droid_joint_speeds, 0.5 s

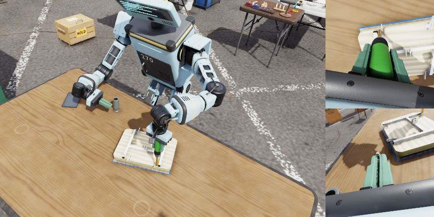R joints 51 16 -21 85 99 -90 106, 463 -46 131, -26 94 -24, 96 27 0, 2. L joints 109 51 -84 77 87 -91 26, 577 386 182, -1 0 -100, 2 -100 0, 33. Torso joints 429. Base. Camera 1232 803 1094, -64 -40 -65, -58 81 7

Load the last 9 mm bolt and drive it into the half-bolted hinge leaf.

[0.00, 0.00, 0.00, 0.00, 0.00, 0.00, 0.00, 0.96, 0.05, -0.01, 0.03, 0.07, 0.02, -0.07, 0.08, 0.79, 0.000, 0.000, 0.000, 0.000]
